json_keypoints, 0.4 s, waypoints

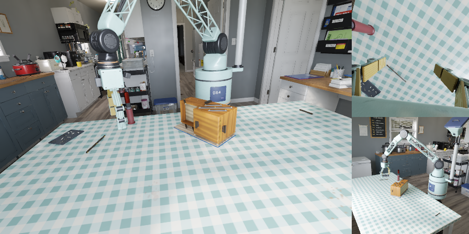R 592 -641 126, -1 -5 -100, 92 39 -3, 168. Base. Camera 1327 -423 430, -92 7 -39, 10 99 -6
{"arm": {"points": [593.6, -635.7, 245.4, 506.2, -678.1, 128.2, 678.7, -604.9, 123.0]}, "base": [0.0, 0.0, 0.000]}

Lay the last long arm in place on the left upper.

{"arm": {"points": [583.9, -716.8, 204.9, 488.8, -723.1, 86.1, 676.1, -733.2, 84.7]}, "base": [0.0, 0.2, 0.000]}
